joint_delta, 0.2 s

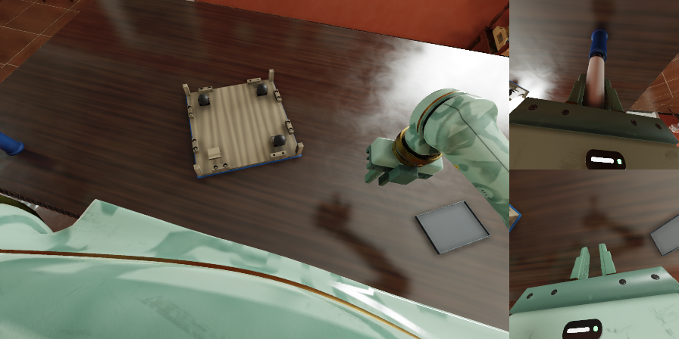R joints 48 39 -51 118 109 -138 -72, 408 -188 863, 0 0 -100, 9 -100 0, 20. L joints 60 98 -81 43 157 -80 -51, 262 794 935, 33 -6 -94, 18 98 0, 30. Torso joints 307. Base. Camera 137 19 1321, 42 13 -90, 29 -96 0

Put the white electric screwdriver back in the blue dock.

R500500500500500500499500 L499493494490506502493470 B500500500
